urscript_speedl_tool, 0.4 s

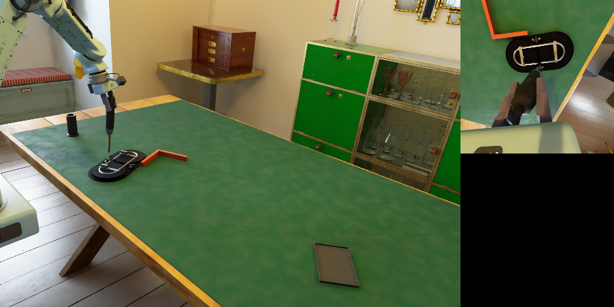R -389 415 1212, 28 96 -6, -22 0 -98, 28. Base. Camera 640, 3 42 91, 100 -8 0

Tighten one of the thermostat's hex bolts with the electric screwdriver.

speedl(in_tool([-0.078, 0.037, 0.014, -0.02, 0.21, -0.01]), a=5)
rq_move(255)
set_base([0.000, 0.000, 0.000])
